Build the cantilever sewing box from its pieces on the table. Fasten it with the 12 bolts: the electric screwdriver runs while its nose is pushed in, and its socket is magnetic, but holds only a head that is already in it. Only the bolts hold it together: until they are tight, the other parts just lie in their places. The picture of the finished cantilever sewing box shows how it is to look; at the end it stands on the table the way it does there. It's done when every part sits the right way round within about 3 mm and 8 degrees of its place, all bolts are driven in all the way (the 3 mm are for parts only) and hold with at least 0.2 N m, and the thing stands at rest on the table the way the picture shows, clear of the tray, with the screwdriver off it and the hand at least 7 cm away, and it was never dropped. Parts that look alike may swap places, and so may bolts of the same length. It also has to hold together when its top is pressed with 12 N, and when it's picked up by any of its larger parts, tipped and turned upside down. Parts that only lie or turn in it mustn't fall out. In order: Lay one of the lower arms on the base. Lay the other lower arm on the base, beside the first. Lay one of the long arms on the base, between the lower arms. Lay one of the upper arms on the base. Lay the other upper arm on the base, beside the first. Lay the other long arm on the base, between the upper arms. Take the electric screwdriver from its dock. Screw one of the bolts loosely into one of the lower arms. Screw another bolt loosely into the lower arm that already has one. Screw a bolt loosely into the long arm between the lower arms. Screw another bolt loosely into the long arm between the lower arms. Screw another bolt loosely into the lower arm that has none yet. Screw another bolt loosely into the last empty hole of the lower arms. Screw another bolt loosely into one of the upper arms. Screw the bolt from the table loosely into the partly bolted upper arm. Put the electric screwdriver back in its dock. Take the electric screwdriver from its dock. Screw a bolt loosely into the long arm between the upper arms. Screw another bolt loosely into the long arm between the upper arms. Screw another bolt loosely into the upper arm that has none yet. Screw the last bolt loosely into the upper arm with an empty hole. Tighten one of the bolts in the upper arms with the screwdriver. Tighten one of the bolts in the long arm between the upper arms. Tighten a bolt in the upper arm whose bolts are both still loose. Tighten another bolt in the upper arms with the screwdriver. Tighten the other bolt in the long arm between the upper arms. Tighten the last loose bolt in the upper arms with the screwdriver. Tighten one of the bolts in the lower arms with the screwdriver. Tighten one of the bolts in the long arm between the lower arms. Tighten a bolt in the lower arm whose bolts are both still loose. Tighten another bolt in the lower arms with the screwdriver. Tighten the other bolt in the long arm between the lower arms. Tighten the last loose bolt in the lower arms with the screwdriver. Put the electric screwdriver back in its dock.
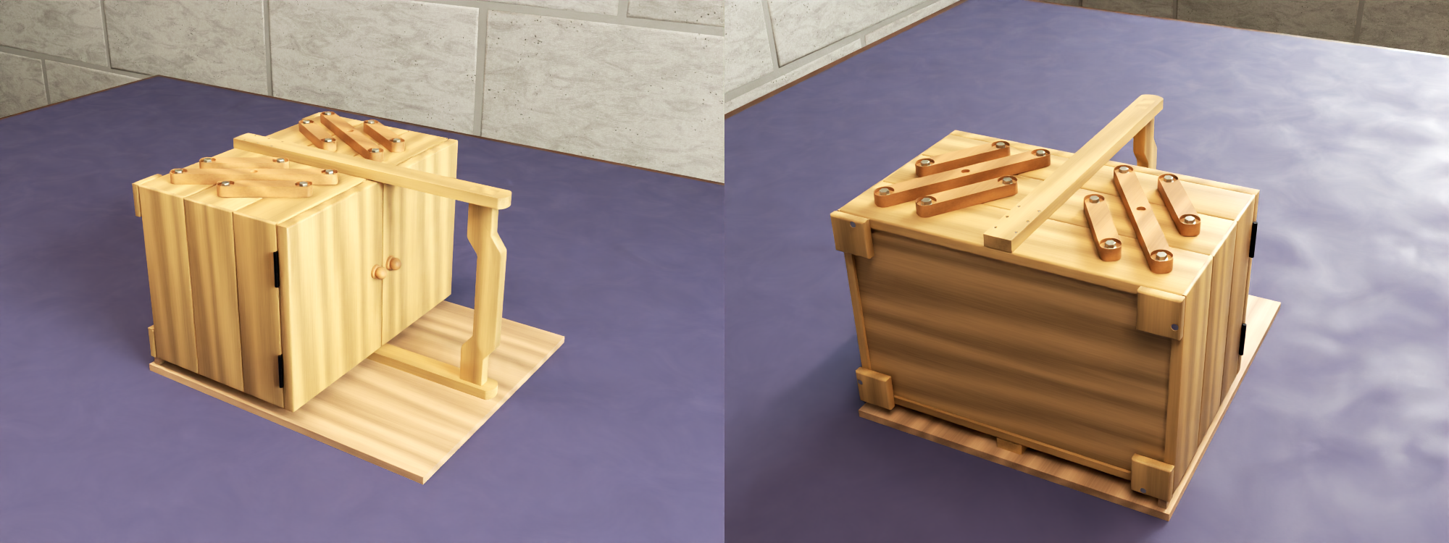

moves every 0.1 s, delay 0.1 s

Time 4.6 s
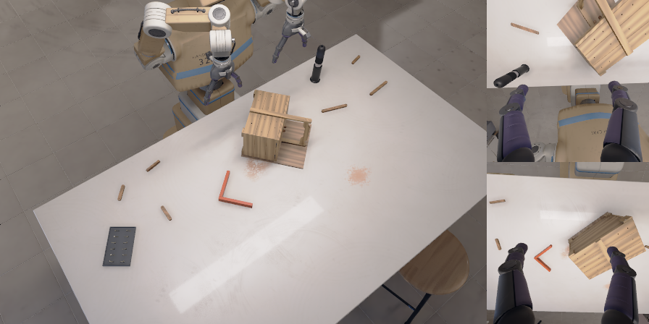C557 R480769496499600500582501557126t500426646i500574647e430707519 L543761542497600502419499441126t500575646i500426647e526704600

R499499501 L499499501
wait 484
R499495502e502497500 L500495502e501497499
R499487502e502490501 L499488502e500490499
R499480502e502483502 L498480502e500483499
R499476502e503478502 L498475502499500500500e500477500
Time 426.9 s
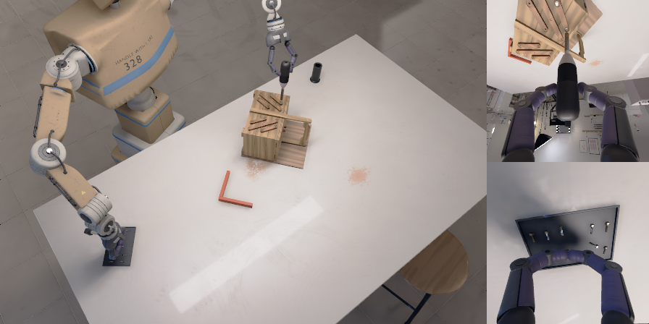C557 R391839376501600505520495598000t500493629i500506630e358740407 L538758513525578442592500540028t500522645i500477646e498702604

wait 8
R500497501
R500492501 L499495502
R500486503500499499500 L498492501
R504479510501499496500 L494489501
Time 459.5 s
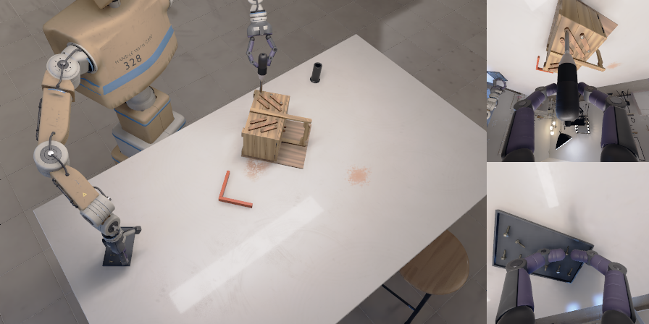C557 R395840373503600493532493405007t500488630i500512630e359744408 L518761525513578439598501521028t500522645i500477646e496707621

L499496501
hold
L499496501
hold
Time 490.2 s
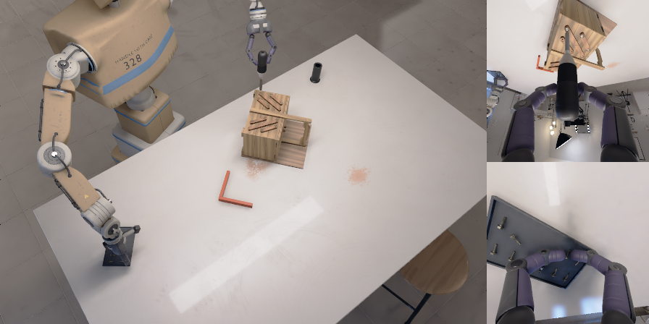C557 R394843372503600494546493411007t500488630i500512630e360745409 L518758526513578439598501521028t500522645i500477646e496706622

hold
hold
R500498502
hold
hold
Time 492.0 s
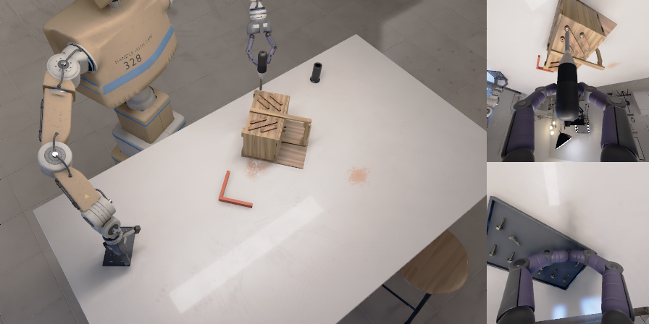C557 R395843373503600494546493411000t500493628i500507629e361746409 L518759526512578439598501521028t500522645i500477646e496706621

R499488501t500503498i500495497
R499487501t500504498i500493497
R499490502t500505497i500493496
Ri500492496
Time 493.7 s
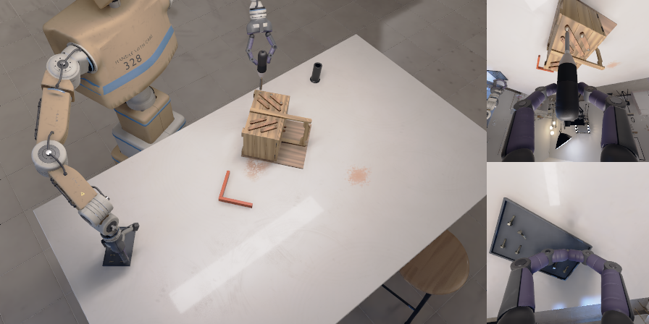C557 R395837372503600494546493411000t500493629i500506630e358742408 L518758526512578439598501521028t500522645i500477646e496706621

R515473525504478490500 L485486487
R522477535504469484500 L479485481500501500500
R526481540503464480500 L476485477
R527481542501462478500 L475484474499501500500
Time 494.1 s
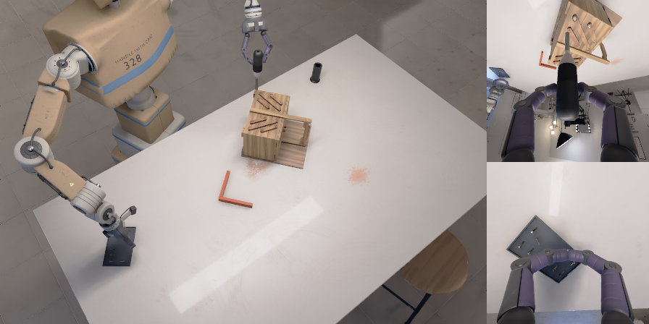C557 R401827382519598501569487429000t500494629i500506630e347738407 L512753520512578439598501521028t500522645i500477646e496702616

R526482542498464477500 L475484473499502500500
R527482544495465475500 L474484473
R527482544493466473500t500503498 L475485474e495484471
R527482544491467471500i500497499 L475487474499501500500
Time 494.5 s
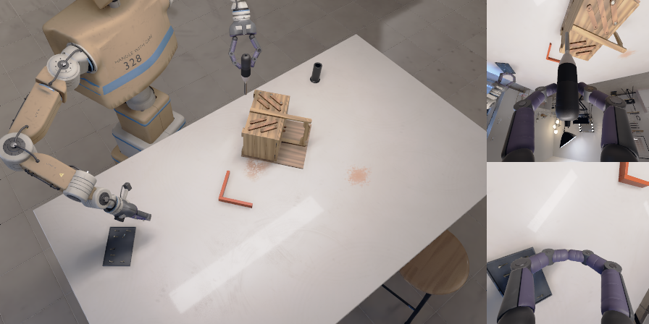C557 R414820399545588515588459475000t500494629i500506630e337736409 L501746508511578438598501519028t500522645i500477646e496696604

R527482543489469470500 L474488474
R527482543487471469500 L473489474499501500500
R526481543485474468500 L473491474500502500500
R527482543483477467500 L473494474
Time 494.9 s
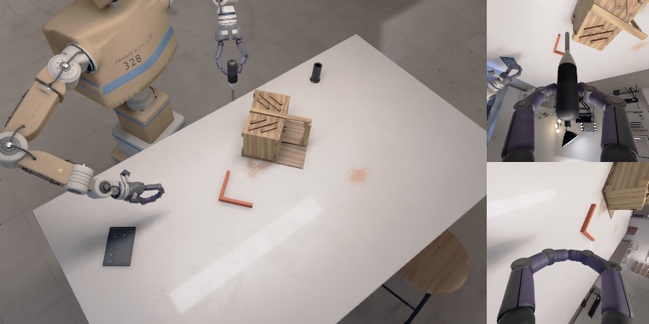C557 R427813417569567529563426523000t500494629i500506630e332737411 L489742495510578438598501518028t500522645i500477646e492690592

R528483544481479465500e513515499 L473496473499501500500
R528483544479482464500 L474498473
R528484544478485464500 L474500473499501500500
R526486544478488464500 L474500474e483497470
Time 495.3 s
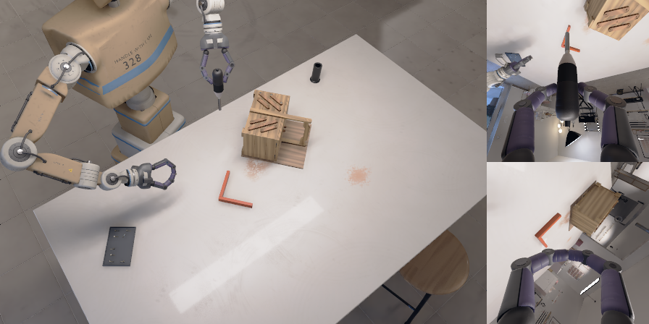C557 R441805435584538538509420559000t500494629i500506630e336742411 L478741483509578438599501516028t500522645i500477646e487687578

R527485543477491463500t500503498 L475499474499501500500
R528484543477494462500 L475499475499502500500
R528485540478498464500e536539515 L479502480
R526487538480501468500 L486509489
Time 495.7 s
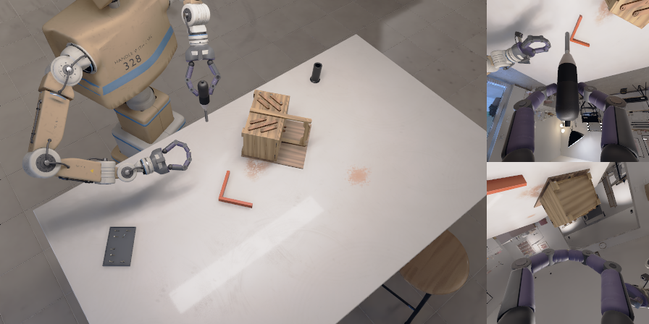C557 R455798453590505544463454581000t500494629i500506630e348758413 L466742470508578437599501514028t500522645i500477646e480686565

R521489532484502474500 L493512496
R514492522489502482500 L497509500
R507494513494502489500 L498504502
L499501502
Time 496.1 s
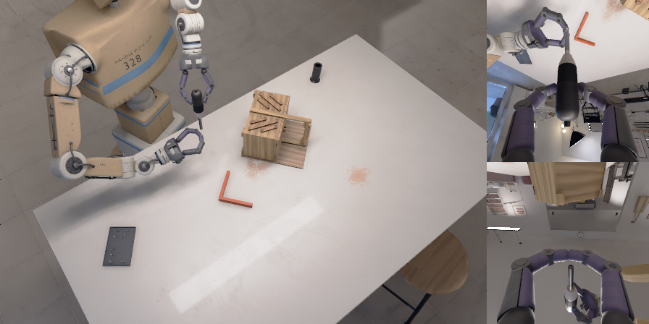C557 R465792466587480545454494588000t500494629i500506630e361772421 L463747466508577437599501514028t500522645i500477646e478689560

hold
hold
hold
hold
hold
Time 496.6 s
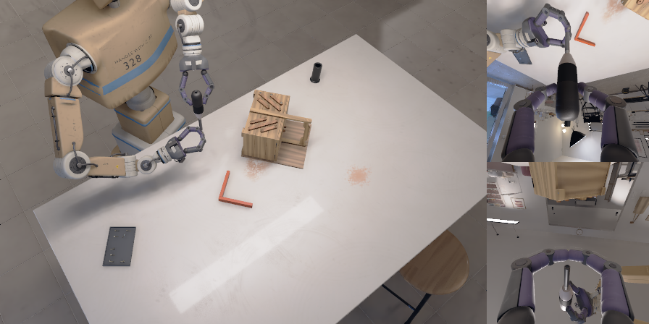C557 R465792466587478544454495589000t500494629i500506630e361772421 L463747466508577437599501514028t500522645i500477646e479689560

hold
hold
hold
hold
hold
Rt500503497
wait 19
Lt500473488
hold
hold
hold
hold
L500498502500502500500
L501498503501508500500
R500498502 L502499503501515500500
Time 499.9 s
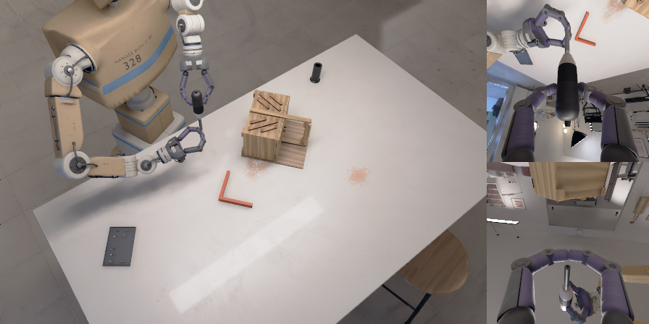C557 R465792466587478544454495589000t500494629i500506630e361772421 L463747467504578437600501509028t500522645i500477646e480689561

L503500503500524500500
L504501503499526500500
L504500502499521500500
L501499501499512500500
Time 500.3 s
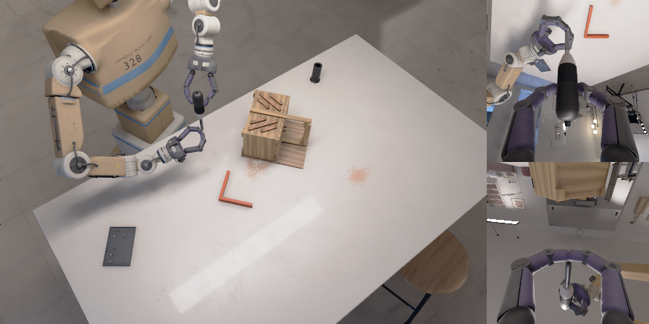C557 R465791466587479544454495589000t500494629i500506630e361772421 L463749467485578439598501478028t500522645i500477646e484693564

L499498502499505500500
hold
hold
hold
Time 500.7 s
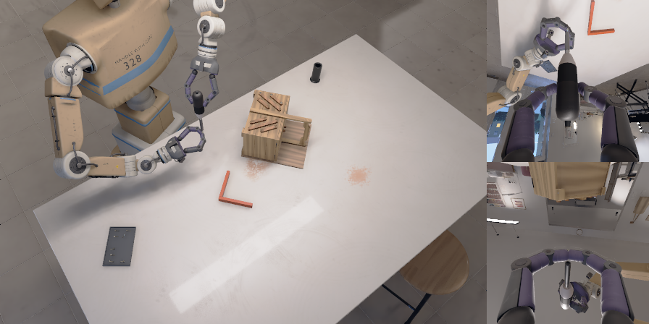C557 R465791466587479544454495589000t500494629i500506630e361772421 L463749467480577440596501471028t500522645i500477646e485694564

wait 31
L500498502
L501500502
L501501502
L501502502
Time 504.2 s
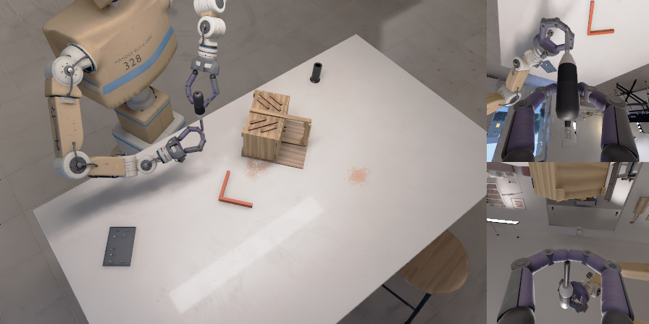C557 R465791466587478544454495589000t500494629i500506630e361772421 L463749467480577440596501471028t500522645i500477646e485695564

L500503502
L499502502
L499501502e499499500
L500500503
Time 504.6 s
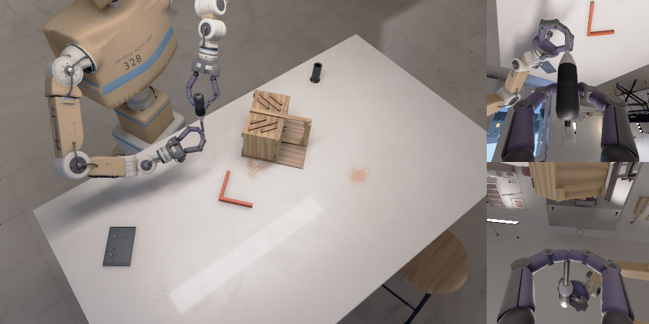C557 R465791466587478544454495589000t500494629i500506630e361772421 L464751467480577440596501471028t500522645i500477646e486695564

L500500503
L499499502
Ri500497500 L498499502
hold
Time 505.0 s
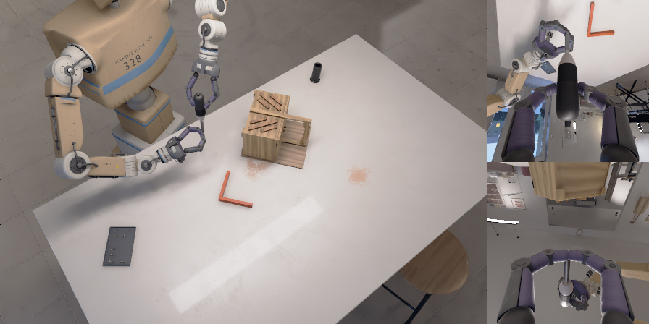C557 R465791466587479544454495589000t500494629i500505630e361772421 L464752467480577440596501471028t500522645i500477646e486695564

L499499502
Rt500504497 L499499501
hold
hold
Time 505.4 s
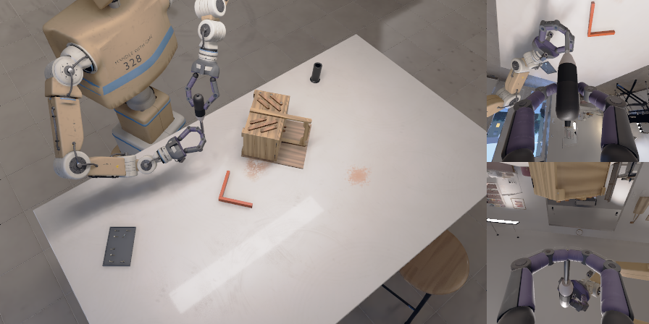C557 R465791466587479544454495589000t500494629i500505630e361772421 L463752467480577440596501471028t500522645i500477646e486695564

L500498502
L501499502
hold
L500498502
L499498502
hold
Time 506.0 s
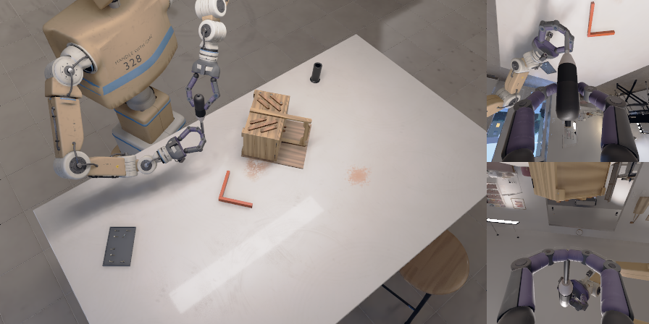C557 R465792466587479544454495589000t500494629i500505630e361772421 L464752467480577440596501471028t500522645i500477646e486696564

L499498502
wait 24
L499499502
Rt500503498i500499499
Rt500501500i500499500
Rt500499500i500501500
Rt500496500i500503500
Rt500494500i500506500
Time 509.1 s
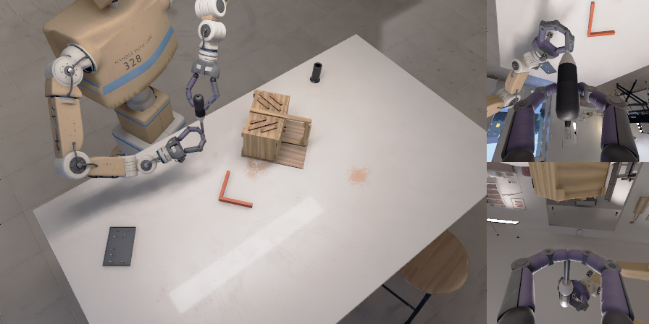C557 R465791466587478544454495589000t500493630i500506631e361772421 L464752467480577440596501471028t500522645i500477646e486696564

Rt500492500i500508500
Rt500495500
hold
hold
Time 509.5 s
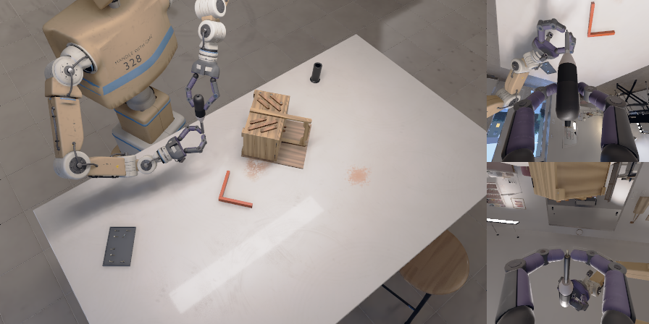C557 R465791466587478544454496589011t500486630i500513631e361772421 L463752467480577440596501471028t500522645i500477646e486696564

hold
hold
hold
R498499501 L500498503
R494500498 L503498504
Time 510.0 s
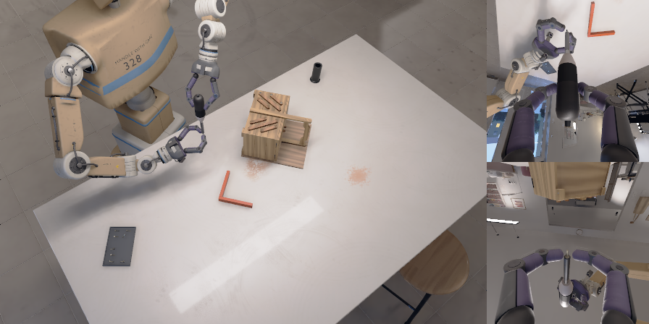C557 R465791466587478544454495589012t500486629i500514631e361772421 L464752467480577440596501471028t500522645i500477646e486696564

R488502494499500501500t500501500i500499499 L506497505500499500500
R479505487497500504500t500503499i500496498 L511497508500497500500
R472508480494499508500t500505498i500492496 L516498511500496500500
R470511472490499514500t500506497i500490495 L523498514500495500500
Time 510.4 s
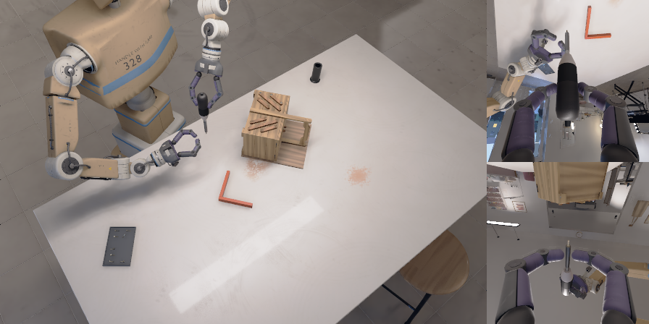C557 R458794462588484545454496589008t500487629i500512630e356769419 L468752469482577439596501473028t500522645i500477646e487696566

R472513467488498518500t500505498 L528498517501495500500
R471514464486498520500t500498502i500504503 L531499520501494500500
R470514464485497520500t500496503 L532499521500494499500
R470514465486497520500 L532499521500494499500
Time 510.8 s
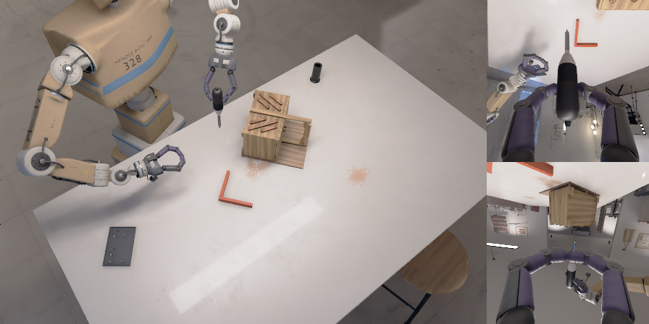C557 R445801447587516546453500588001t500490628i500508628e343752412 L480753475487578439598502482028t500522645i500477646e491696573

R470515466486497520500 L532498520500494500500
R469515464485497521500 L533498519500493500500
R469514464486496521500 L531498520500493500500
R469513465486496521500 L531499521500493499500
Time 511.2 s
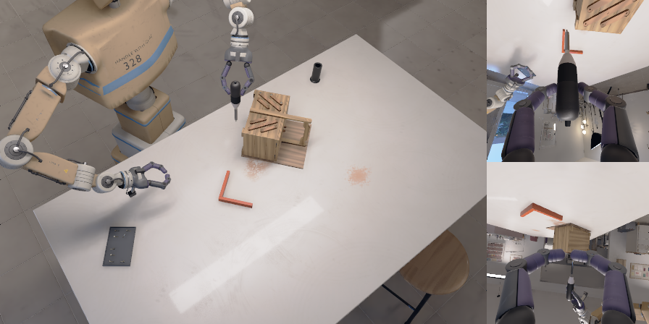C557 R431809431575550542449503586007t500488630i500512630e333739411 L495753483493578438600501491028t500522645i500477646e494698581

R470513466486496521500 L532499521500494499500
R471513466486496521500 L533497520500494500500e502499512
R471514467486496522500 L532496519500493500500
R471515466486496522500 L532497519500493500500
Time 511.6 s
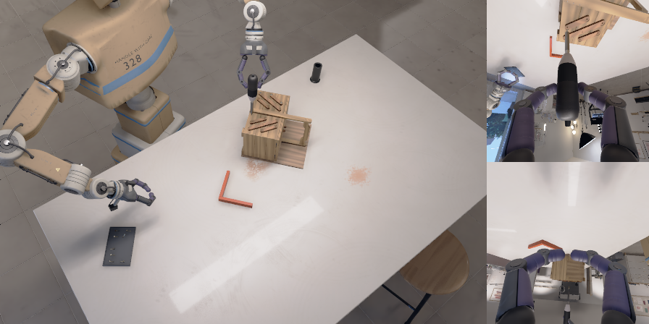C557 R417816416553578533444503583007t500488630i500512630e332734411 L510753491500578437600501501028t500522645i500477646e496698588

R472516466486495522500 L531498520500494499500
R473516467487495522500 L531498520499494499500
R472516467487495522500e532500493 L531499520499493500500
R473517467487495521500 L528500520499493500500
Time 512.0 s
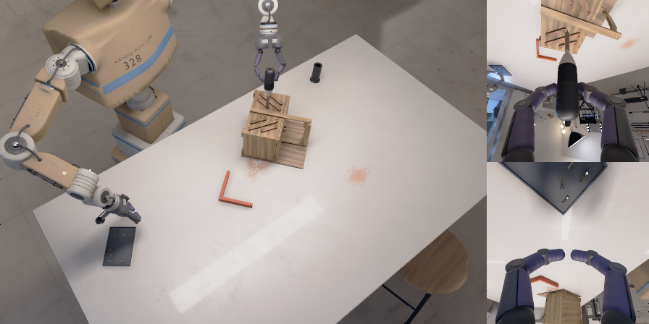C557 R402825399519596518438498578007t500488630i500512630e342734408 L527753500507577437599501512028t500522645i500477646e497700594

R475518468487496520500 L525500518499494499500
R482523479490497515500 L518503513500496499500
R489527487493498510500 L511509509e502503500
R496522494 L504509505500499500500
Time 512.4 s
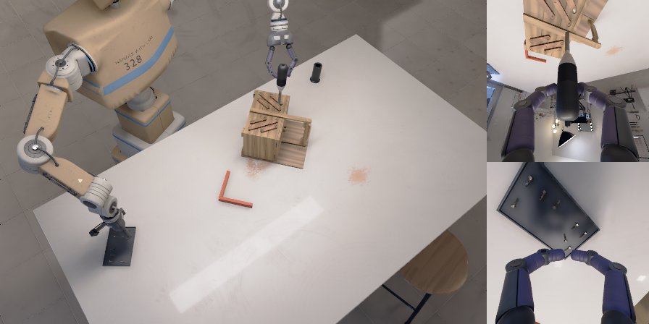C557 R392836388497600505435494576007t500488630i500512630e353737407 L536756505511577438598501518028t500522645i500477646e498702597

R500513499 L500505502
R500506501 L498504502
L499501502
L499501502
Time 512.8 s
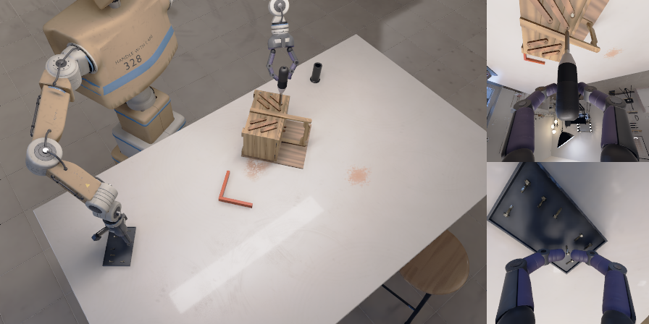C557 R392840387496600504435494576007t500488630i500512630e355739407 L536758505511577437598501518028t500522645i500477646e499703597

hold
L499499501
L499499501
L499499502
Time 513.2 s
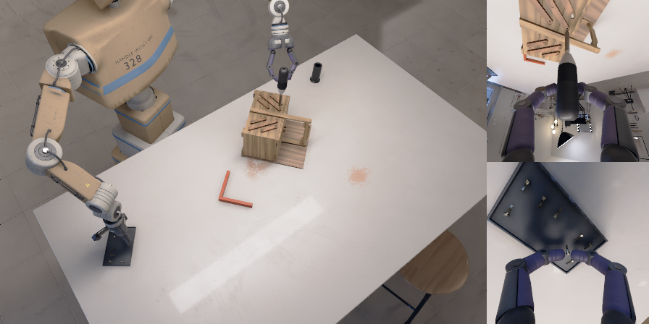C557 R392840387496600504435494576007t500488630i500512630e355739407 L536759505511577437598501518028t500522645i500477646e499703597

hold
hold
L499498502
hold
hold
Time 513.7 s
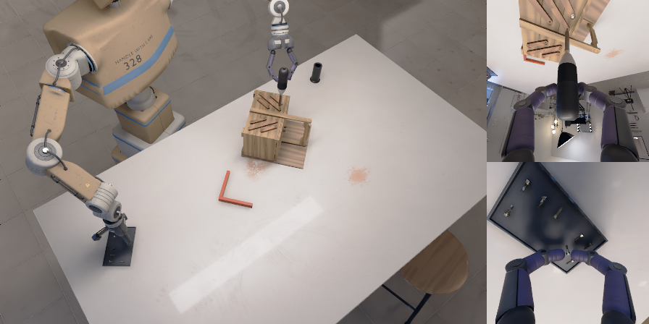C557 R392840387496600504435494576007t500488630i500512630e355739407 L536759505511577437598501518028t500522645i500477646e499703597

hold
hold
hold
hold
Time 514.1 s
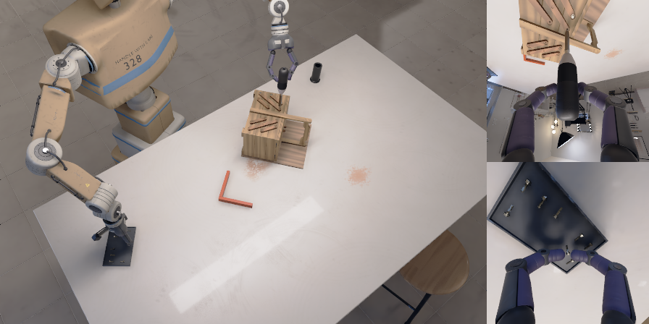C557 R392840387496600504435494576007t500488630i500512630e355739407 L536759505511577437598501518028t500522645i500477646e499703597

hold
hold
hold
hold
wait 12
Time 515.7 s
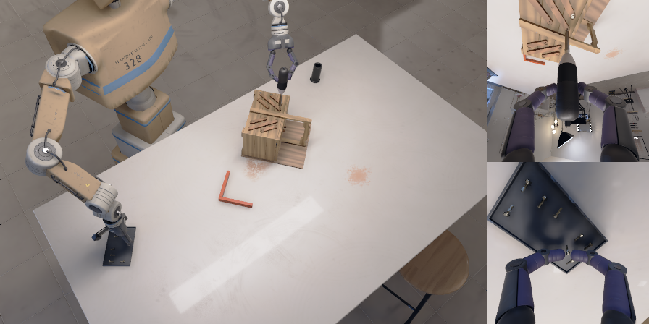C557 R393840387496600504435494576007t500488630i500512630e355739407 L536759505511577437598501518028t500522645i500477646e499703597

hold
hold
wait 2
L499499502
L500500501
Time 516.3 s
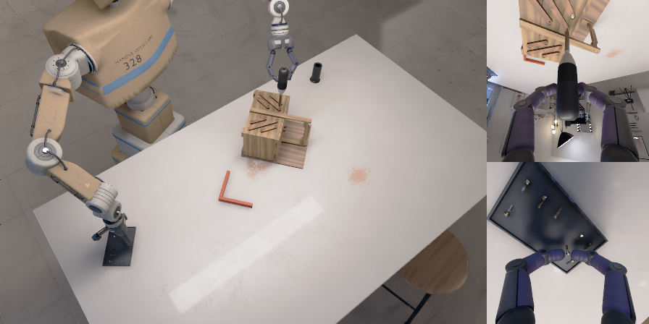C557 R392840387496600504435494576007t500488630i500512630e355739407 L536759505511577437598501518028t500522645i500477646e499703597

L500501501
L500501501
L500501502
L499501502
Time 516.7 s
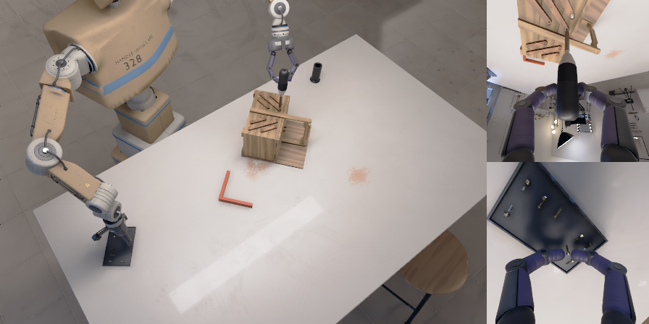C557 R393840387496600504435494576007t500488630i500512630e355739407 L536760505511577437598501518028t500522645i500477646e499704597

L499501502
L499501502
L499498502
hold
hold
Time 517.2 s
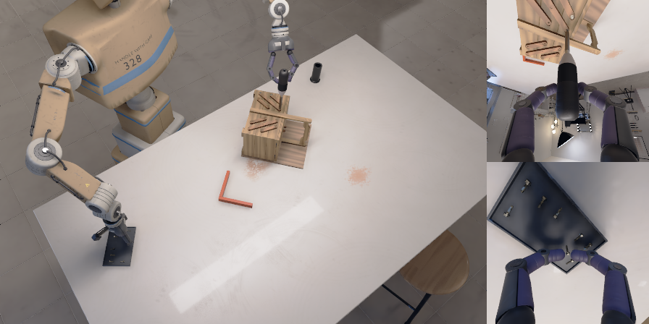C557 R392840387496600504435494576007t500488630i500512630e355739407 L536761505511577437598501518028t500522645i500477646e499704597

hold
hold
hold
hold
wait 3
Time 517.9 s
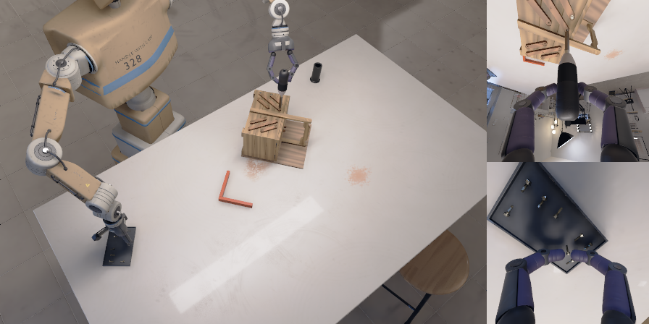C557 R393840387496600504435494576007t500488630i500512630e355739407 L536761505511577437598501518028t500522645i500477646e499704597

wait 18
L499497502
L499496502
L499495502
L499496503
L499498503
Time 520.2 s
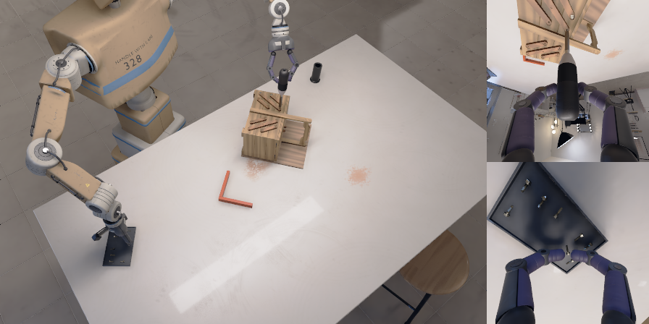C557 R393840387496600504435494576007t500488630i500512630e355739407 L536760505511577437598501518028t500522645i500477646e499704597

L499499502
L499500501
L499500501
L499500502
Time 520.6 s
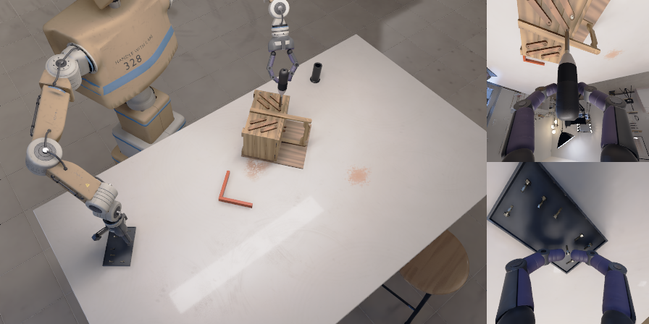C557 R392840387496600504435494576007t500488630i500512630e355739407 L536760505511577437598501518028t500522645i500477646e499704597

L499501502
L499501502
L499501502
L499500502
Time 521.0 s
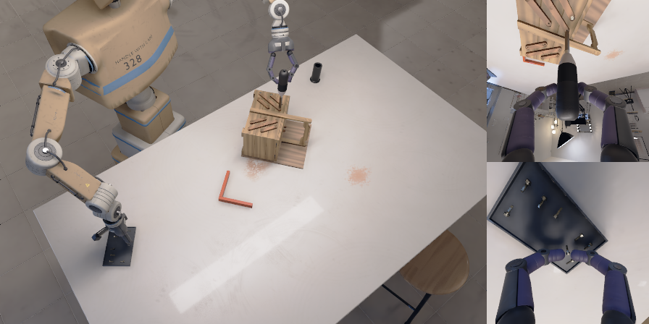C557 R393840387496600504435494576007t500488630i500512630e355739407 L536762505511577437598501518028t500522645i500477646e499705597

L499500502
L499500502
L499501502
hold
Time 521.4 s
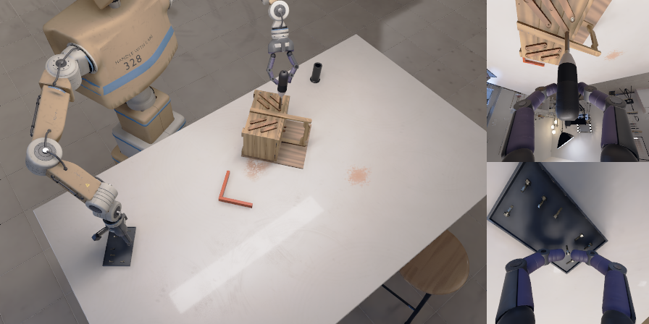C557 R392840387496600504435494576007t500488630i500512630e355739407 L536763505511577437598501518028t500522645i500477646e499705597

L499498502
hold
hold
hold
hold
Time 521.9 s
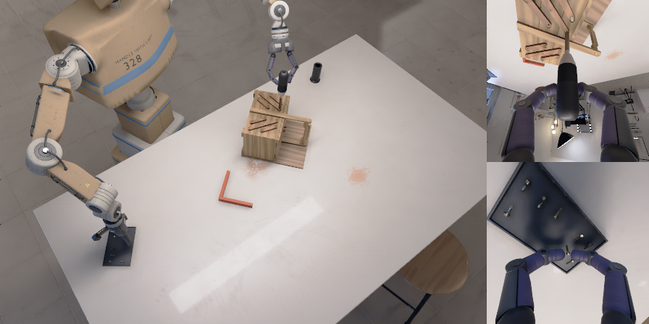C557 R393840387496600504435494576007t500488630i500512630e355739407 L536763505511577437598501518028t500522645i500477646e499705597

hold
hold
hold
hold
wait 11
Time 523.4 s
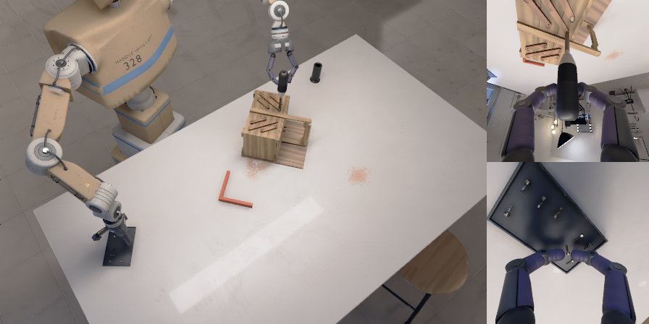C557 R392840387496600504435494576007t500488630i500512630e355739407 L536763505511577437598501518028t500522645i500477646e499705597

hold
hold
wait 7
L500501502
L500502502
